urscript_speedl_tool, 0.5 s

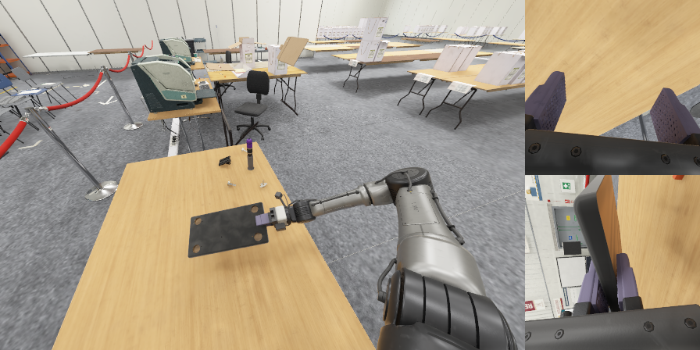R -11 582 383, -97 22 -10, 18 94 29, 13. L -282 598 -340, 0 100 0, -56 0 -83, 94. Base. Head -56 42. Camera 1544, 0 67 75, 100 0 0

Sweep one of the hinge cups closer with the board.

speedl(in_tool([0.109, -0.093, 0.105, -0.11, 0.16, -0.10]), a=5) # right
rq_move(254) # right
speedl(in_tool([0.000, 0.000, 0.000, 0.00, 0.00, 0.00]), a=5) # left
rq_move(0) # left
set_base([0.000, 0.000, 0.000])
set_head([0.00, 0.00])
